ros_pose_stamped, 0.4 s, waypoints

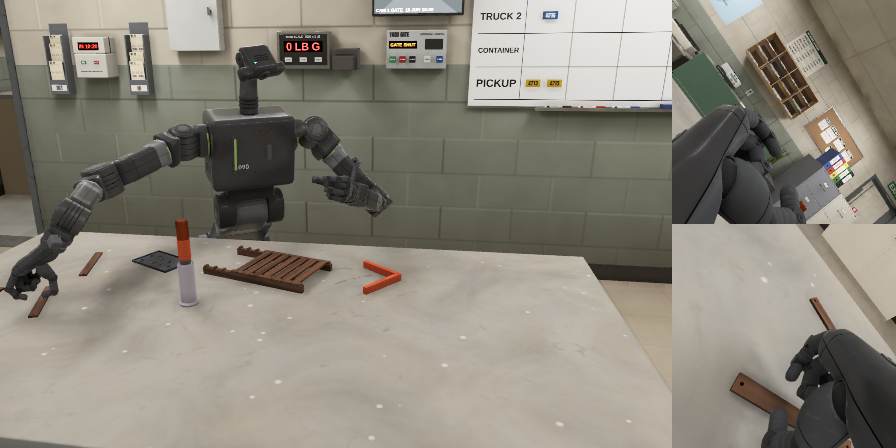R 545 -664 25, 0 0 -100, -15 -99 0, 17, tips 17 24 106, 17 69 108, 6 43 74, -10 40 66, -21 39 60. L 522 65 244, 7 -96 29, -96 -14 -23, 18, tips 17 -24 107, 17 -70 107, 6 -44 74, -10 -40 66, -21 -39 59. Base. Camera 1980 -471 618, -88 36 -31, 38 93 -1
right_pose: {position: {x: 0.5450, y: -0.6644, z: 0.0248}, orientation: {x: -0.997, y: 0.078, z: 0.001, w: 0.002}}
right_gripper: {position: 0.0172}
right_thumb: {thumb_x: 0.0172, thumb_y: 0.0241, thumb_z: 0.1063}
right_index: {index_x: 0.0170, index_y: 0.0693, index_z: 0.1078}
right_middle: {middle_x: 0.0060, middle_y: 0.0433, middle_z: 0.0744}
right_ring: {ring_x: -0.0104, ring_y: 0.0404, ring_z: 0.0657}
right_little: {little_x: -0.0215, little_y: 0.0394, little_z: 0.0597}
left_pose: {position: {x: 0.5225, y: 0.0647, z: 0.2444}, orientation: {x: 0.385, y: -0.456, z: 0.648, w: 0.474}}
left_gripper: {position: 0.0182}
left_thumb: {thumb_x: 0.0166, thumb_y: -0.0237, thumb_z: 0.1067}
left_index: {index_x: 0.0169, index_y: -0.0701, index_z: 0.1073}
left_middle: {middle_x: 0.0064, middle_y: -0.0438, middle_z: 0.0738}
left_ring: {ring_x: -0.0103, ring_y: -0.0402, ring_z: 0.0658}
left_little: {little_x: -0.0214, little_y: -0.0390, little_z: 0.0594}
base: {forward: 0.0000, left: 0.0000, turn_left: 0.000}

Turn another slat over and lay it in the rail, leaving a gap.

right_pose: {position: {x: 0.5454, y: -0.6644, z: -0.0043}, orientation: {x: -0.997, y: 0.077, z: -0.002, w: -0.002}}
right_gripper: {position: 0.0171}
right_thumb: {thumb_x: 0.0172, thumb_y: 0.0240, thumb_z: 0.1063}
right_middle: {middle_x: 0.0060, middle_y: 0.0433, middle_z: 0.0746}
right_little: {little_x: -0.0214, little_y: 0.0394, little_z: 0.0598}
left_pose: {position: {x: 0.5222, y: 0.0649, z: 0.2447}, orientation: {x: 0.385, y: -0.456, z: 0.648, w: 0.474}}
left_gripper: {position: 0.0186}
left_thumb: {thumb_x: 0.0167, thumb_y: -0.0232, thumb_z: 0.1067}
left_index: {index_x: 0.0169, index_y: -0.0697, index_z: 0.1073}
left_middle: {middle_x: 0.0065, middle_y: -0.0438, middle_z: 0.0739}
left_ring: {ring_x: -0.0103, ring_y: -0.0403, ring_z: 0.0655}
left_little: {little_x: -0.0213, little_y: -0.0389, little_z: 0.0594}
base: {forward: 0.0001, left: 0.0000, turn_left: 0.000}
